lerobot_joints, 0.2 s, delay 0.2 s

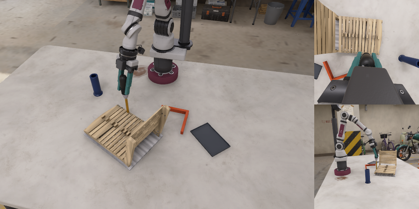R joints 11 9 125 -19 34 16, 358 -93 177, 26 -14 -95, -46 -89 1, 31. Camera 993 191 765, -69 -16 -70, -22 98 -1
{"j1.pos": 11.4, "j2.pos": 8.9, "j3.pos": 125.2, "j4.pos": -18.8, "j5.pos": 33.7, "j6.pos": 15.6, "grip.pos": 39}

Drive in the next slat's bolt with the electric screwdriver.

{"j1.pos": 12.0, "j2.pos": 10.6, "j3.pos": 122.0, "j4.pos": -18.1, "j5.pos": 36.9, "j6.pos": 12.7, "grip.pos": 0}
